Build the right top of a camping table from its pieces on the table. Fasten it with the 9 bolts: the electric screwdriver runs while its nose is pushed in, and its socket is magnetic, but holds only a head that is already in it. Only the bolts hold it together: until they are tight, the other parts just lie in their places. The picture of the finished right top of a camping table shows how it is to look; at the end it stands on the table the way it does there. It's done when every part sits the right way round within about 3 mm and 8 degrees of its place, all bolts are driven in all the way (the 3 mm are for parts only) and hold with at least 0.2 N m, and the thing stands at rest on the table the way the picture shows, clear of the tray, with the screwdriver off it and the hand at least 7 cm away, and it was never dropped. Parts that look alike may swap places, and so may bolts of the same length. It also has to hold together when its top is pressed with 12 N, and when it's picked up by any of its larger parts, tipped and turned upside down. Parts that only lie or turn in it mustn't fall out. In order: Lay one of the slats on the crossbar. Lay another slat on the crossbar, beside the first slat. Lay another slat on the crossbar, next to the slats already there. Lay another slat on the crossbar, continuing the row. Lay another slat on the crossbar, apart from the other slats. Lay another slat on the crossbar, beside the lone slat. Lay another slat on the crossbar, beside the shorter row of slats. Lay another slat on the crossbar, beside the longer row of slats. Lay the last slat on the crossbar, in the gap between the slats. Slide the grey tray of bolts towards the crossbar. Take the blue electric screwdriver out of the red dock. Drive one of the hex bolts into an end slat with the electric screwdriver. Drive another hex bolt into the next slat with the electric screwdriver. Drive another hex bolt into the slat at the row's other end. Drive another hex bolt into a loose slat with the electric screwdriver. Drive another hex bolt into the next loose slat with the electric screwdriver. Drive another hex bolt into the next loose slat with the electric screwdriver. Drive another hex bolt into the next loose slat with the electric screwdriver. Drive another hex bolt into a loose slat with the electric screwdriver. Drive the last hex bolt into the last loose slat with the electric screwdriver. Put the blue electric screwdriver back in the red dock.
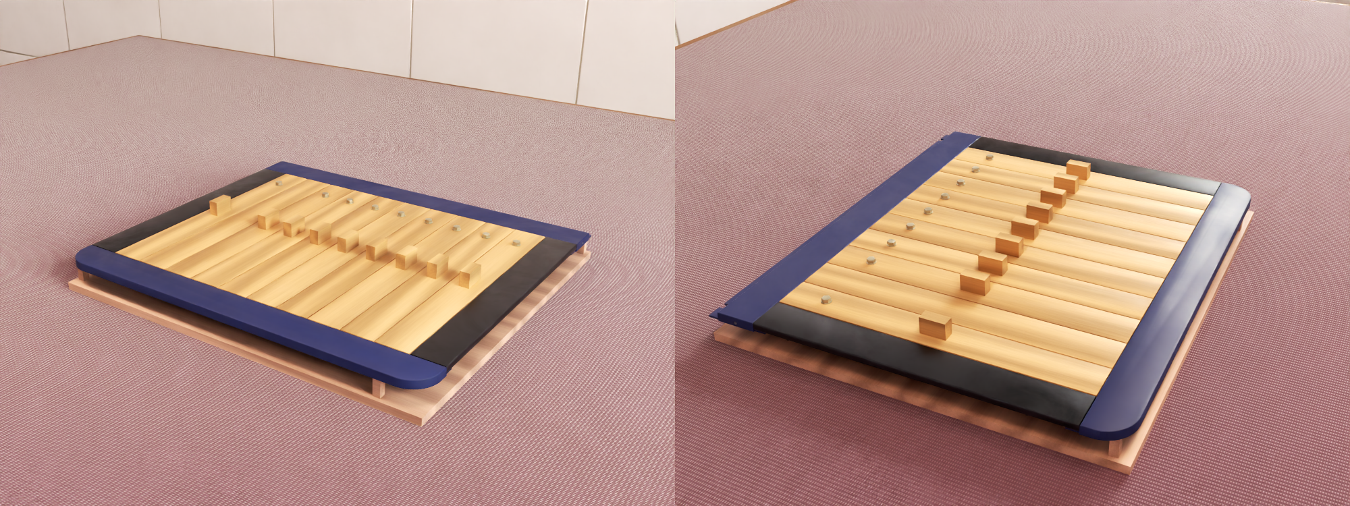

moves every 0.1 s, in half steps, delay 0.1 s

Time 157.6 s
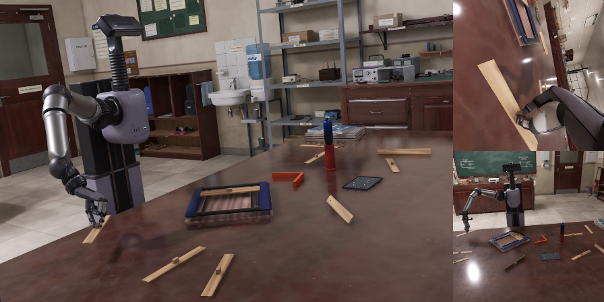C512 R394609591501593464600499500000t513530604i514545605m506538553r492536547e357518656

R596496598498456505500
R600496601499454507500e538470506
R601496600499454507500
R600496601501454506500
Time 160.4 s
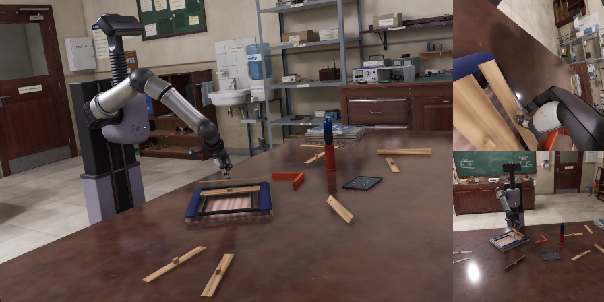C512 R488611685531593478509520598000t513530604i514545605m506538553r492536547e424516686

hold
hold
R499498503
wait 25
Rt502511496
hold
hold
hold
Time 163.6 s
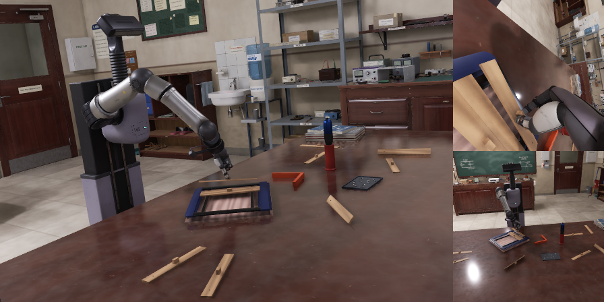C512 R488611685531593478509520598000t513530604i514545605m506538553r492536547e424516686

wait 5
Rt501510496
hold
hold
hold
hold
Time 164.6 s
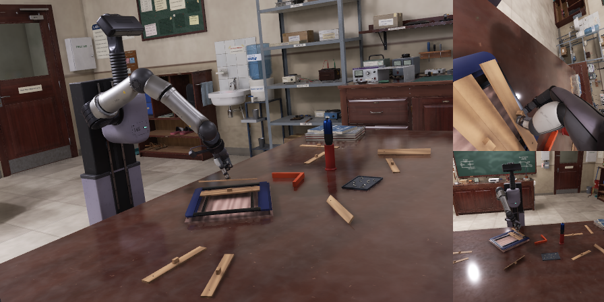C512 R488611685531593478509520598000t513530604i514545605m506538553r492536547e424516686

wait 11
R500504500
R501516497497498499500
R501526497
R503530496496498500500
R504526498497500499500
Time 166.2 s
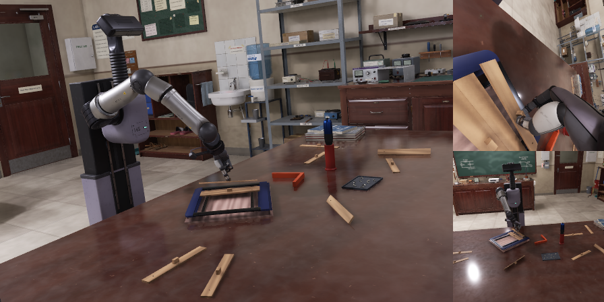C512 R488613684531592478508521598000t513530604i514545605m506538553r492536547e425517685

R507518501496500497500
R508510503498500496500
R506506504499498494500
R501506506503498492500
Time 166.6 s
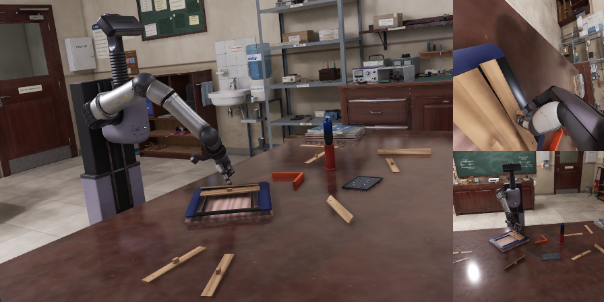C512 R489616684532592477508522597000t513530604i514545605m506538553r492536547e426520685

R497504508508500494500
R495502504515500495500
R496500500521500497500
R496500497525500497500
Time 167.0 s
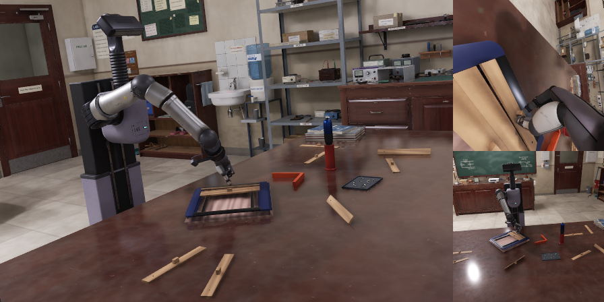C512 R490617685535591480508518598000t513530604i514545605m506538553r492536547e425522682

R498502496528500498500
R498504496529500500500
R498504496528500498500
R498504496521500499500
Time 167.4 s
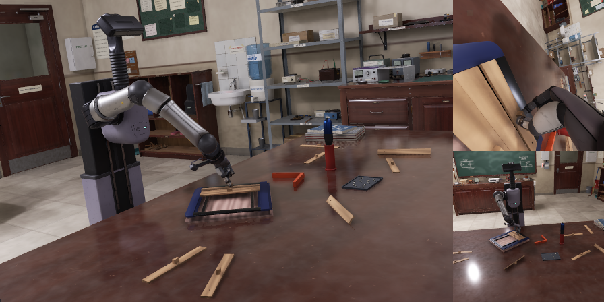C512 R489618684537593493509504600000t513530604i514545605m506538553r492536547e422527677

Rt502511497
hold
hold
hold
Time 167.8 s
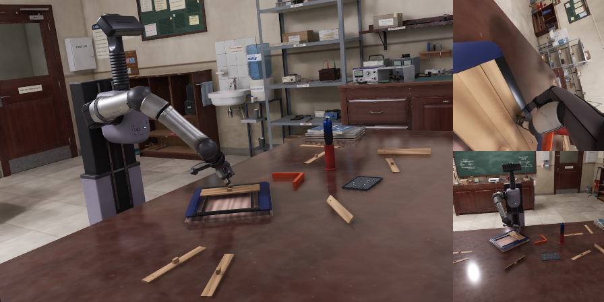C512 R489619683537593502509494599000t513529604i514545605m506538553r492536547e422531674

hold
hold
hold
hold
hold
hold
hold
hold
hold
hold
hold
hold
hold
hold
Rt503511497
hold
hold
hold
hold
Rt503511496
hold
hold
hold
hold
hold
hold
hold
hold
hold
hold
hold
hold
hold
hold
hold
hold
hold
hold
hold
hold
hold
hold
hold
hold
hold
hold
hold
hold
hold
hold
hold
hold
hold
hold
Rt504511497
hold
hold
hold
hold
hold
hold
hold
hold
hold
hold
hold
hold
hold
hold
hold
hold
hold
Rt504511496
hold
hold
Ri501490496
hold
Ri502491496
hold
hold
Ri501490496
hold
hold
hold
hold
hold
hold
hold
hold
hold
hold
hold
hold
hold
hold
hold
hold
hold
hold
hold
Rt503511496
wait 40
Rt503510497
hold
hold
hold
hold
hold
hold
hold
hold
hold
hold
hold
hold
Rt504520492i504481491m500500501r500499501
R499498503t505532483i507470481
Rt502517493i503484492r500500501
Rt500499500i500501500m500500499r500501499
Rt500498500i499502500m500500499
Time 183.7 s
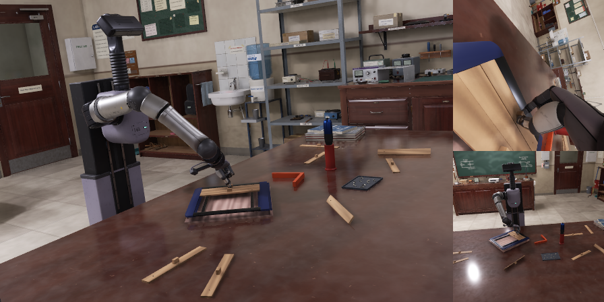C512 R489619683537593502509494599000t513530604i514544605m506538553r492536547e421531674

Rt500497500i499503500
hold
Ri500501500
R501496502t501496500i500503500
R499492503t501497500
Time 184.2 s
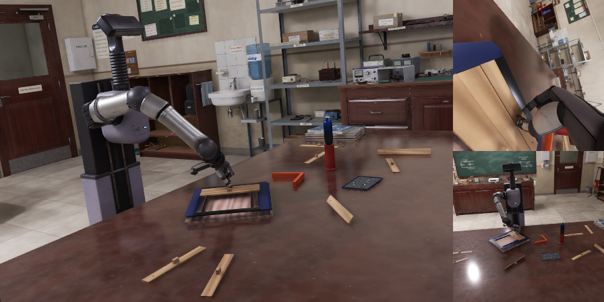C512 R489618683537593502509494599004t513527604i513548605m506538553r492537546e421531674

R496486502t500498500i499504500m500500501r500499501
R492480502t499500500i499504500m500499504r500499504
R490466503r500499504
R493448503m500499506r500499504
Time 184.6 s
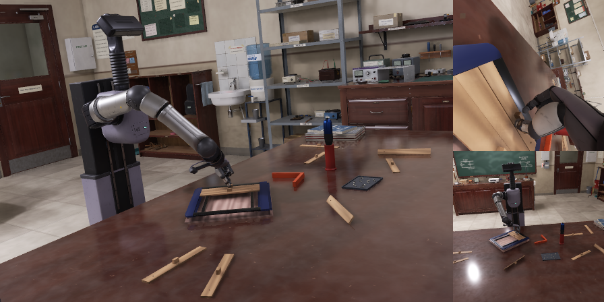C512 R489617684537593502509494599008t513524604i513552605m506538554r492536547e421529674

R495430504r500499505
R499414503
R500416500m499500502r500499504
R498430501e486454513
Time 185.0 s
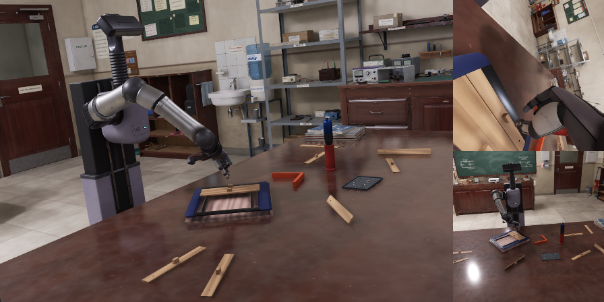C512 R488605684537593502509494599008t512525604i513553605m506536559r492534554e417519675

R498454501m500500502
Rm500500502
hold
hold
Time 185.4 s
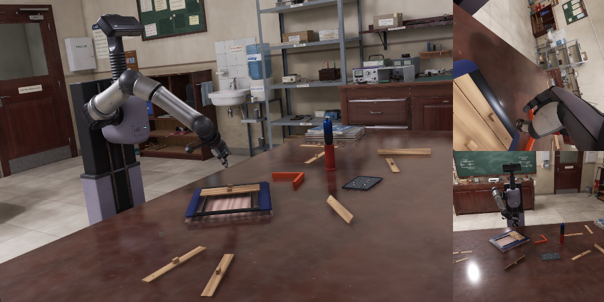C512 R488598684537593502509494599008t512525604i513554605m505536561r492534555e416516676

hold
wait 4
B500501500
B500506500
R499498503 B500513500
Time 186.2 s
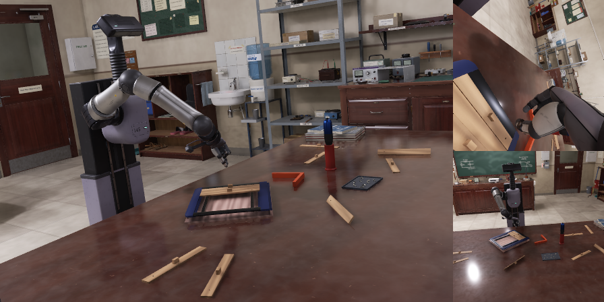C512 R488598684537593502509494599008t512525604i513553605m505536562r492534555e417516676

B500520500
B500526500
B500532500
B500538500
